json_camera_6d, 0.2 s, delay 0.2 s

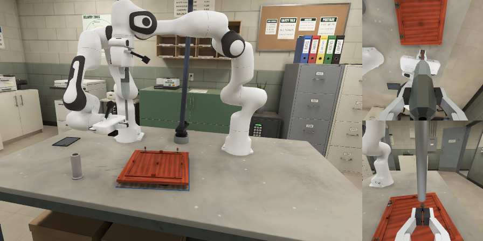R -254 23 948, 98 8 -20, -21 24 -95, 2. L -240 -193 890, -3 97 25, -4 25 -97, 34. Camera 494, 3 -97 -25
{"right": {"position": [-0.254, 0.023, 0.948], "rotation": [0.028, -0.967, -0.254, -0.212, 0.243, -0.947], "gripper": 0.002}, "left": {"position": [-0.240, -0.193, 0.890], "rotation": [0.999, 0.036, -0.030, -0.038, 0.251, -0.967], "gripper": 0.034}}

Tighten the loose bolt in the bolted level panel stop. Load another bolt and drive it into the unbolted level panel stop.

{"right": {"position": [-0.253, 0.021, 0.947], "rotation": [0.028, -0.967, -0.254, -0.212, 0.243, -0.947], "gripper": 0.005}, "left": {"position": [-0.240, -0.195, 0.890], "rotation": [0.999, 0.037, -0.029, -0.037, 0.252, -0.967], "gripper": 0.000}}
